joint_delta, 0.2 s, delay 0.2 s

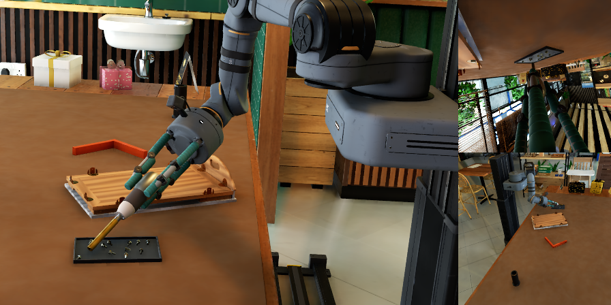R joints -41 107 76 91 30 82 -46, 480 -20 83, 50 73 -46, -83 26 -49, 37. Torso joints 786. Base. Camera 337 1227 528, -1 -96 -28, -100 -1 6

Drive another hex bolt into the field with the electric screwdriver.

R527428510436459546521483 T489
